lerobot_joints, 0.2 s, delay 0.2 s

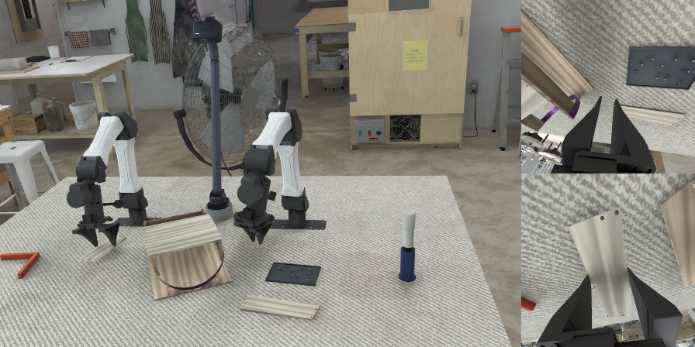R joints -1 -5 123 47 86 -1, 325 -294 61, 27 7 -96, -2 100 7, 61. L joints 9 9 95 64 79 -9, 373 226 116, 17 -21 -96, 34 93 -15, 22. Camera 1657 535 852, -91 -20 -37, -18 98 -8
{"right_j1.pos": -1.2, "right_j2.pos": -5.1, "right_j3.pos": 122.5, "right_j4.pos": 47.0, "right_j5.pos": 85.7, "right_j6.pos": -1.4, "right_grip.pos": 81, "left_j1.pos": 9.1, "left_j2.pos": 9.3, "left_j3.pos": 95.2, "left_j4.pos": 64.0, "left_j5.pos": 79.5, "left_j6.pos": -9.1, "left_grip.pos": 29}

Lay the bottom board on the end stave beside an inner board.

{"right_j1.pos": 2.8, "right_j2.pos": -17.6, "right_j3.pos": 126.2, "right_j4.pos": 32.7, "right_j5.pos": 75.6, "right_j6.pos": -13.1, "right_grip.pos": 76, "left_j1.pos": 13.7, "left_j2.pos": 14.1, "left_j3.pos": 87.0, "left_j4.pos": 64.6, "left_j5.pos": 64.2, "left_j6.pos": 6.6, "left_grip.pos": 52}
